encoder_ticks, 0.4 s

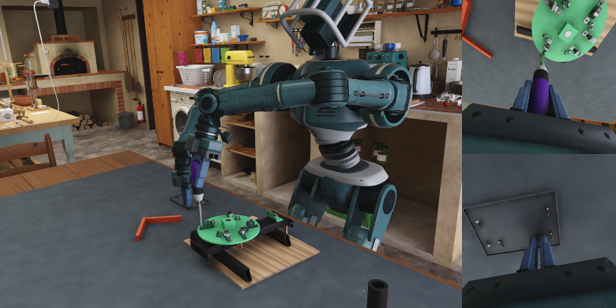R joints 65 68 -95 102 -106 65 -144, 392 -361 15, 0 0 -100, -2 100 0, 7. L joints 101 5 -104 75 -95 72 -112, 559 -32 229, 34 -3 -94, 7 100 0, 29. Torso joints 400. Base. Camera 1094 800 584, -60 -75 -28, -77 63 -5
2788,2826,964,3211,838,2784,415,7,3195,2110,867,2902,969,2870,770,29,400,0,0,2048

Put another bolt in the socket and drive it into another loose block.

2788,2826,963,3211,838,2784,415,0,3196,2111,867,2905,967,2869,772,0,400,0,0,2048
